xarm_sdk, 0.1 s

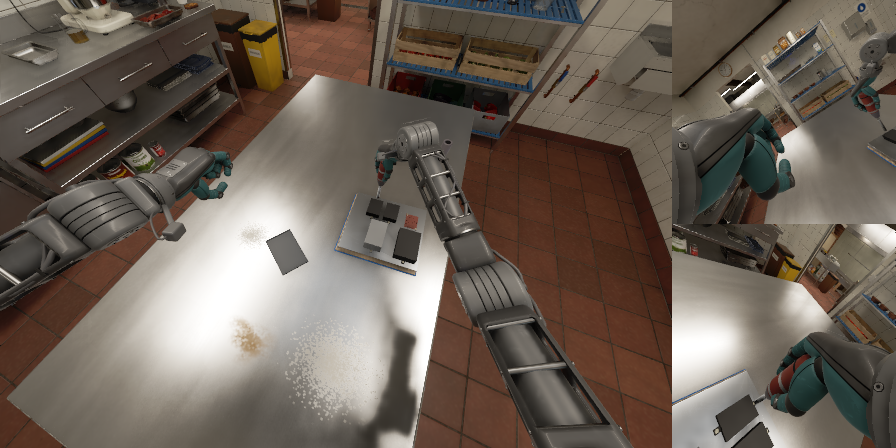R 756 -153 939, -5 -1 -100, 98 19 -5, 27, tips 15 24 124, 23 66 125, 5 67 125, -10 43 56. L 569 240 1109, 47 -18 -86, -81 29 -50, 4, tips 18 -33 107, 18 -61 108, 6 -43 74, -10 -40 66. Base. Head 0 58. Camera 228 0 1480, 52 0 -85, 0 -100 0
right.set_servo_cartesian([755.9, -153.0, 938.6, -177.0, -0.3, 101.2])
right.set_gripper_position(242)
right.move_thumb(15.3, 24.1, 123.9)
right.move_index(23.5, 66.0, 124.7)
right.move_middle(5.4, 67.0, 125.1)
right.move_ring(-10.3, 42.8, 56.1)
left.set_servo_cartesian([569.4, 240.0, 1109.0, -149.8, -0.3, -110.1])
left.set_gripper_position(34)
left.move_thumb(17.6, -33.4, 106.6)
left.move_index(18.3, -61.1, 107.8)
left.move_middle(6.2, -43.5, 74.0)
left.move_ring(-10.2, -40.3, 65.7)
base.move(0.0, 0.0, 0.0)
head.move(0.1, 58.4)

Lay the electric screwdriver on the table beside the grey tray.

right.set_servo_cartesian([756.9, -153.0, 962.6, -177.0, -0.3, 101.2])
right.set_gripper_position(111)
right.move_thumb(16.6, 53.1, 113.9)
right.move_index(21.7, 53.1, 120.7)
right.move_middle(5.3, 50.2, 118.0)
right.move_ring(-10.3, 42.0, 56.8)
left.set_servo_cartesian([570.0, 240.0, 1109.1, -149.8, -0.3, -110.1])
left.set_gripper_position(32)
left.move_thumb(17.6, -32.8, 106.6)
left.move_index(18.2, -61.1, 107.8)
left.move_middle(6.2, -42.8, 73.2)
left.move_ring(-10.2, -40.3, 65.8)
